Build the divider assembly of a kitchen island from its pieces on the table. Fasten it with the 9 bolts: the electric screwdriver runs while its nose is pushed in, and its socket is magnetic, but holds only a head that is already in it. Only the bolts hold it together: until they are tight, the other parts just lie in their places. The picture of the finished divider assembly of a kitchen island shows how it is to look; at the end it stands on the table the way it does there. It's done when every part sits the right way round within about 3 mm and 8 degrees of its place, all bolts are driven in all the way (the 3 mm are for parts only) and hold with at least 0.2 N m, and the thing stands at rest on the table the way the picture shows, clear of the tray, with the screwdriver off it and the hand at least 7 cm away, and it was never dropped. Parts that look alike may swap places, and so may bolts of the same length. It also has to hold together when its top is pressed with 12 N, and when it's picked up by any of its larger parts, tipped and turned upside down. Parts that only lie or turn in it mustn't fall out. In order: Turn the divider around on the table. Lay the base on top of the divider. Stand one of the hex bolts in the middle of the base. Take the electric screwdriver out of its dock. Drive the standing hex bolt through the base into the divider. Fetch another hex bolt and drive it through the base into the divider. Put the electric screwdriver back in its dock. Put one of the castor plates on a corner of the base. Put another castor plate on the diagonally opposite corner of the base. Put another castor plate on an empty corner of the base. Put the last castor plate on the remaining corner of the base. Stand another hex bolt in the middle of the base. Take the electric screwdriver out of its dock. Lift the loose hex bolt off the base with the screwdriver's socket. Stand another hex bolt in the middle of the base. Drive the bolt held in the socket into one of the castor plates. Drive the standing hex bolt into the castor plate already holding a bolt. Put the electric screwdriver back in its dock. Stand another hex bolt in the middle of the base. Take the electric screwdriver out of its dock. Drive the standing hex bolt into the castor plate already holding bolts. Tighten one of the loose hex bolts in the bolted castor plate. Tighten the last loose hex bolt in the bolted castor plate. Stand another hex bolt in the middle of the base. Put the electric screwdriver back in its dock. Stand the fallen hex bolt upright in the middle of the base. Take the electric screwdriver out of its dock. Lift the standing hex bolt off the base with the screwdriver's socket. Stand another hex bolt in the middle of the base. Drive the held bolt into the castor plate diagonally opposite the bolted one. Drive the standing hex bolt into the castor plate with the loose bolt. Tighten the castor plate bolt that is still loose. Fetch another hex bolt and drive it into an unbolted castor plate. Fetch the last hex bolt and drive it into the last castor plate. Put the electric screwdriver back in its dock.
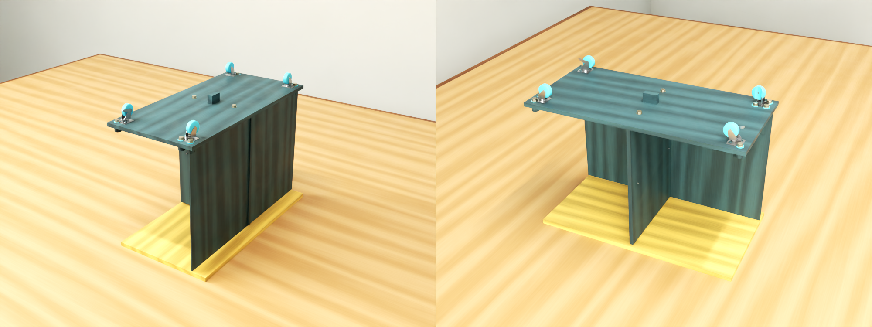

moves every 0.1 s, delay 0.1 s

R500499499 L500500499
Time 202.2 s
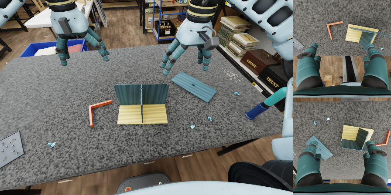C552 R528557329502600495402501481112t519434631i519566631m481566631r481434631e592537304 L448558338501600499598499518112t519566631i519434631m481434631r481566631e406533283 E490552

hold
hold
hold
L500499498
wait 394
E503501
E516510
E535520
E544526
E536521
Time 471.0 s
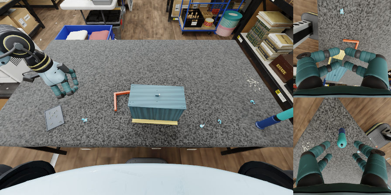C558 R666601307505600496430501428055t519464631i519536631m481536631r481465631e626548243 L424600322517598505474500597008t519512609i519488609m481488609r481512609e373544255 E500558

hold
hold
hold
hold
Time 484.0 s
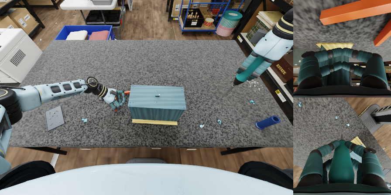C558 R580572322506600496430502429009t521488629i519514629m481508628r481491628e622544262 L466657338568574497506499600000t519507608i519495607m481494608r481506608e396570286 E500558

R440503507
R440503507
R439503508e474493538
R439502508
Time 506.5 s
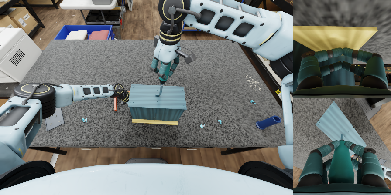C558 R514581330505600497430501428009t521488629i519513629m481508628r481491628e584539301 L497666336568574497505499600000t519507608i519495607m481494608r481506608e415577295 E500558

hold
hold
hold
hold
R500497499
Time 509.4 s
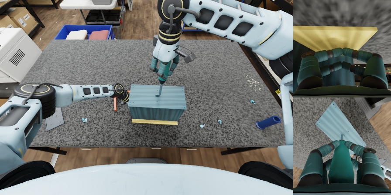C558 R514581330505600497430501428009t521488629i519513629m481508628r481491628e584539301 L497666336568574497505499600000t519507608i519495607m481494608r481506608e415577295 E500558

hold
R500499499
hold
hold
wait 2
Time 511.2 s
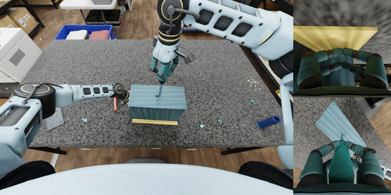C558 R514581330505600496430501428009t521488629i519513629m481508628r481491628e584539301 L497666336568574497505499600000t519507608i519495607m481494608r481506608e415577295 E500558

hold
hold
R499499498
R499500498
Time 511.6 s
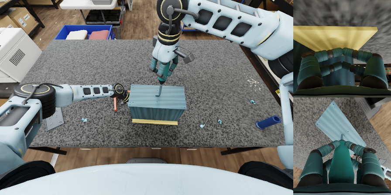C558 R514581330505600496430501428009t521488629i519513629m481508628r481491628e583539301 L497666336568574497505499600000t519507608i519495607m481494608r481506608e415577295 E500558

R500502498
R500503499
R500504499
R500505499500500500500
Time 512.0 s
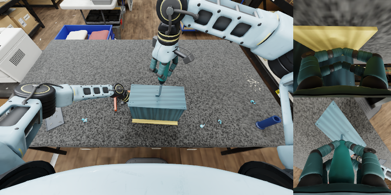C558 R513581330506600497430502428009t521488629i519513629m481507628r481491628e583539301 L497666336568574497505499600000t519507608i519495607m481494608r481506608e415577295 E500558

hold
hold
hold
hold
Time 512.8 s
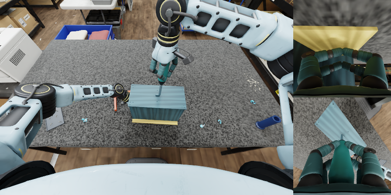C558 R513582330506600497430502428009t521488629i519513629m481507628r481491628e583540301 L497666336568574497505499600000t519507608i519495607m481494608r481506608e415577295 E500558

hold
hold
hold
hold
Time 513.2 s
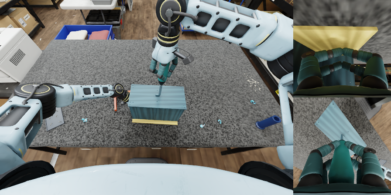C558 R513582330506600497430502428009t521488629i519513629m481507628r481491628e583540301 L497666336568574497505499600000t519507608i519495607m481494608r481506608e415577295 E500558

hold
R500501499
R501499499
R501497499
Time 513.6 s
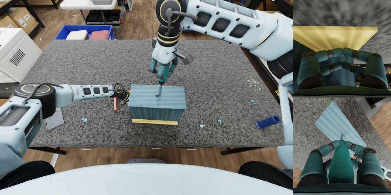C558 R513582330506600497430502428009t521488629i519513629m481507628r481491628e583540301 L497666336568574497505499600000t519507608i519495607m481494608r481506608e415577295 E500558

R502497499
R501497499
R501497499
hold
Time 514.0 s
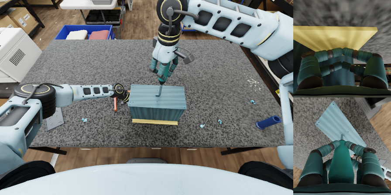C558 R514581330506600496430501428009t521488629i519513629m481507628r481491628e584540301 L497666336568574497505499600000t519507608i519495607m481494608r481506608e415577295 E500558

hold
hold
hold
hold
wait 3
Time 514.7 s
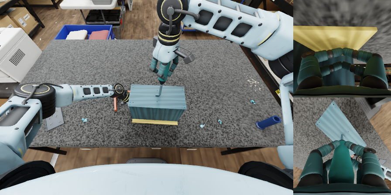C558 R514581330506600497430501428009t521488629i519513629m481507628r481491628e584539301 L497666336568574497505499600000t519507608i519495607m481494608r481506608e415577295 E500558

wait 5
R500495499
R500488498
R498483494
R494483486
R490486480
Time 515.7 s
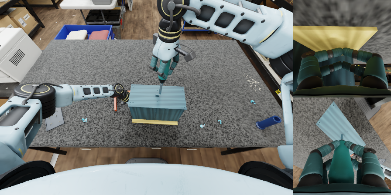C558 R513578329506600497430501428009t521488629i519513629m481507628r481491628e583538301 L497666336568574497505499600000t519507608i519495607m481494608r481506608e415577295 E500558

R489491477
R490494480
R494497487
hold
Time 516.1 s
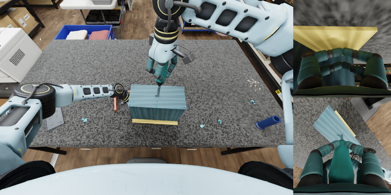C558 R510576323506600497430502428009t521488629i519513629m481507628r481491628e582537301 L497666336568574497505499600000t519507608i519495607m481494608r481506608e415577295 E500558

hold
hold
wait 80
R500499498
R502503496
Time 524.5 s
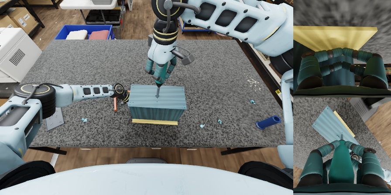C558 R510576322506600497430501428009t521488629i519513629m481507628r481491628e582537301 L497666336568574497505499600000t519507608i519495607m481494608r481506608e415577295 E500558

R503508495
R503511495
R502510496
hold
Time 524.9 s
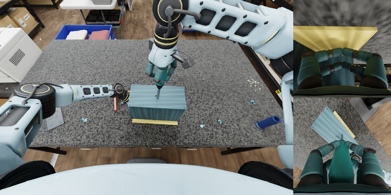C558 R510578321506600497430502428009t521488629i519513629m481507628r481491628e583538301 L497666336568574497505499600000t519507608i519495607m481494608r481506608e415577295 E500558

R501502498
hold
hold
hold
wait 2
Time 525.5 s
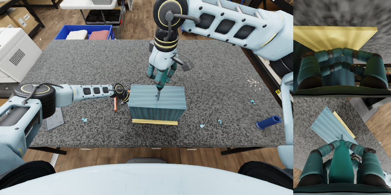C558 R511580321506600497430501428009t521488629i519513629m481507628r481491628e583539301 L497666336568574497505499600000t519507608i519495607m481494608r481506608e415577295 E500558

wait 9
R500499499
R499500500
hold
R499501499
hold
R500501498
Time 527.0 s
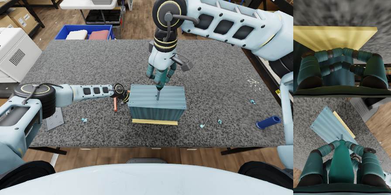C558 R510580321506600497430501428009t521488629i519513629m481507628r481491628e583539301 L497666336568574497505499600000t519507608i519495607m481494608r481506608e415577295 E500558

hold
R500500499
hold
hold
hold
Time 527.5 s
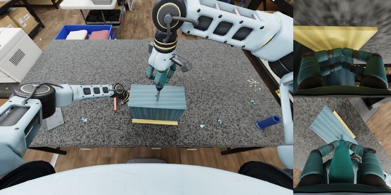C558 R510581321506600497430501428009t521488629i519513629m481507628r481491628e583539301 L497666336568574497505499600000t519507608i519495607m481494608r481506608e415577295 E500558

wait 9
R500499499
R500500498
R500501498
R500501498
R500501498
hold
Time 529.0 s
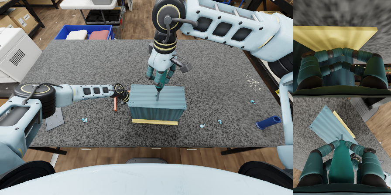C558 R510582321506600497430501428009t521488629i519513629m481507628r481491628e583539301 L497666336568574497505499600000t519507608i519495607m481494608r481506608e415577295 E500558

hold
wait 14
R500499499
R500500499
hold
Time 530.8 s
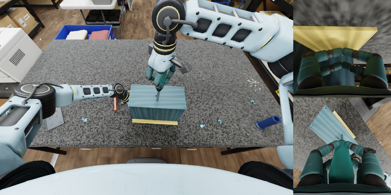C558 R510582321506600497430502428009t521488629i519513629m481507628r481491628e583540301 L497666336568574497505499600000t519507608i519495607m481494608r481506608e415577295 E500558

R500500499
hold
hold
R500499498
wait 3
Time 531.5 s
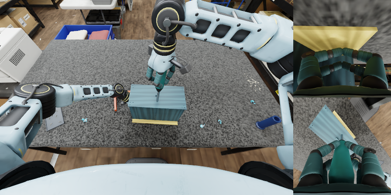C558 R510583321506600497430502428009t521488629i519513629m481507628r481491628e583540301 L497666336568574497505499600000t519507608i519495607m481494608r481506608e415577295 E500558

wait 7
R500499499
hold
R500500499
hold
hold
hold
hold
hold
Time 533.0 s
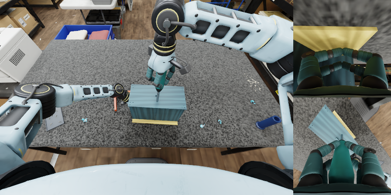C558 R510583321506600497430502428009t521488629i519513629m481507628r481491628e583540301 L497666336568574497505499600000t519507608i519495607m481494608r481506608e415577295 E500558

hold
hold
hold
hold
hold
hold
hold
hold
hold
hold
R500499499
hold
hold
hold
hold
hold
hold
hold
hold
hold
hold
hold
hold
hold
hold
R500499498
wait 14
R500499499
hold
hold
hold
hold
hold
hold
hold
hold
hold
hold
hold
hold
hold
R500500499
hold
hold
hold
hold
hold
hold
R500500498
hold
hold
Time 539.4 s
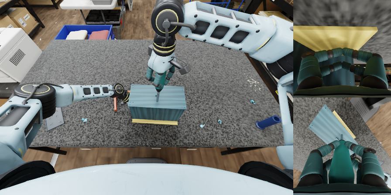C558 R510583321506600497430502428009t521488629i519513629m481507628r481491628e583540301 L497666336568574497505499600000t519507608i519495607m481494608r481506608e415577295 E500558

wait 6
L501501499
L501503499
L501505499
L500506499
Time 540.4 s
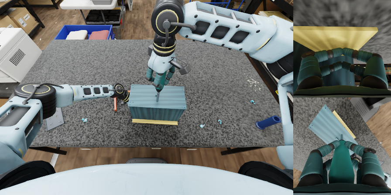C558 R510583321506600497430502428009t521488629i519513629m481507628r481491628e583540301 L498666336568574497505499600000t519507608i519495607m481494608r481506608e415577295 E500558

L500507498
L499507499
L499509498
hold
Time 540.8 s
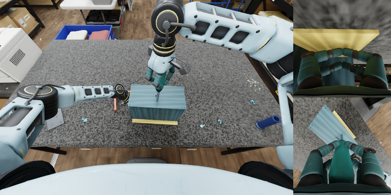C558 R510583321506600497430502428009t521488629i519513629m481507628r481491628e583540302 L498667337568574497505499600000t519506607i519495607m481494608r481506608e416578295 E500558

L498507498t500498500
L498505498
hold
hold
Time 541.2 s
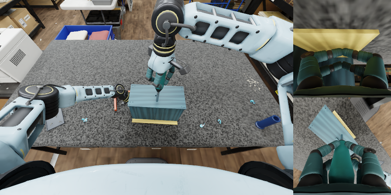C558 R510584322505600497430502428009t521488629i519513629m481507628r481491628e583540302 L498668337567574498505499600000t519506606i519495606m481494608r481506608e416578296 E500558

hold
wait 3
Le500510494
hold
R500501500
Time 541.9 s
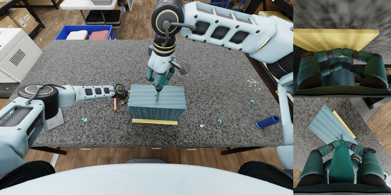C558 R510584322505600497430502428009t521488629i519513629m481507628r481491628e583540302 L498668337567574498505499600000t519506606i519495606m481494608r481506608e416578295 E500558

R500502500
R500504500
R500505500
R499505500500501500500
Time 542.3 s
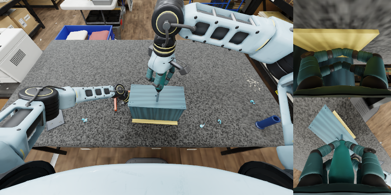C558 R510584322505600497430502428009t521488629i519513629m481507628r481491628e583541302 L498668337567574497505499600000t519506606i519495606m481494608r481506608e416580295 E500558

hold
hold
hold
hold
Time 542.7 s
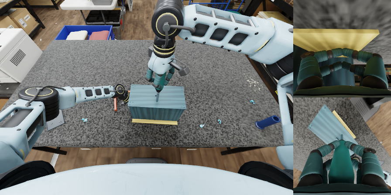C558 R510585322505600497430502429009t521488629i519513629m481507628r481491628e583541302 L498668337567574497505499600000t519506606i519495606m481494608r481506608e416580295 E500558

hold
hold
hold
hold
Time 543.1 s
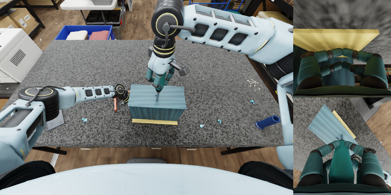C558 R510585322505600497430502429009t521488629i519513629m481507628r481491628e583541302 L498668337567574497505499600000t519506606i519495606m481494608r481506608e416580295 E500558

hold
R500500500
R500499500
R500498500
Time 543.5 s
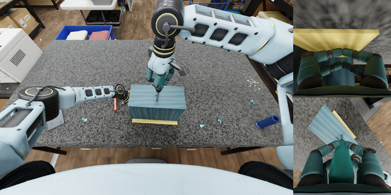C558 R510585322505600497430502429009t521488629i519513629m481507628r481491628e583541302 L498668337567574497505499600000t519506606i519495606m481494608r481506608e416580295 E500558

hold
hold
hold
hold
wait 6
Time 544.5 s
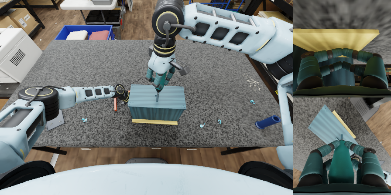C558 R510584322505600497430502429009t521488629i519513629m481507628r481491628e583541302 L498668337567574497505499600000t519506606i519495606m481494608r481506608e416580295 E500558

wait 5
R499500499
R499501499
R499502499
R499503500
hold
hold
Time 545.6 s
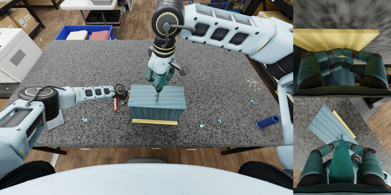C558 R510584322505600497430502429009t521488629i519513629m481507628r481491628e583541302 L498668337567574497505499600000t519506606i519495606m481494608r481506608e416580295 E500558

hold
R499503500
hold
hold
R500502499500501500500
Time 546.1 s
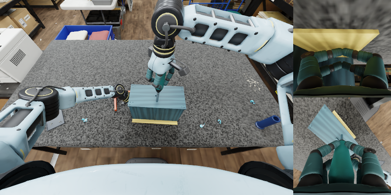C558 R510585322505600497430502429009t521488629i519513629m481507628r481491628e583541302 L498668337567574497505499600000t519506606i519495606m481494608r481506608e416580295 E500558

R500503499
hold
hold
hold
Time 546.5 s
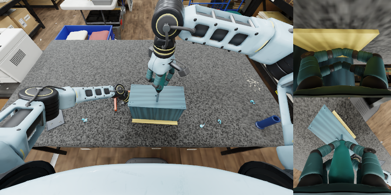C558 R510585322505600498429502430009t521488629i519513629m481507628r481491628e583541302 L498668337567574497505499600000t519506606i519495606m481494608r481506608e416580295 E500558

hold
R499503500
hold
hold
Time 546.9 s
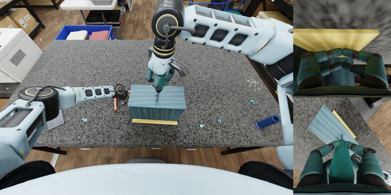C558 R510585322505600497429502430009t521488629i519513629m481507628r481491628e583541302 L498668337567574497505499600000t519506606i519495606m481494608r481506608e416580295 E500558

R500503501499501500500
hold
hold
hold
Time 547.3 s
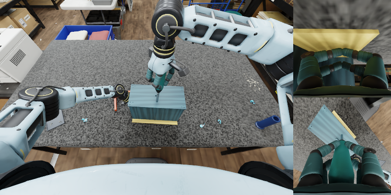C558 R510585322505600497428502430009t521488629i519513629m481507628r481491628e583541302 L498668337567574497505499600000t519506606i519495606m481494608r481506608e416580295 E500558

R499503499
hold
hold
hold
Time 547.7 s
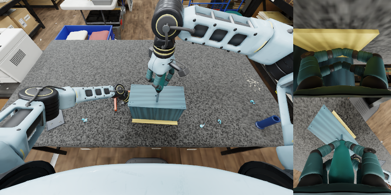C558 R510585322505600497428502430009t521488629i519513629m481507628r481491628e583541302 L498668337567574497505499600000t519506606i519495606m481494608r481506608e416580295 E500558

R500503499500501500500
hold
hold
R499499500500500500500
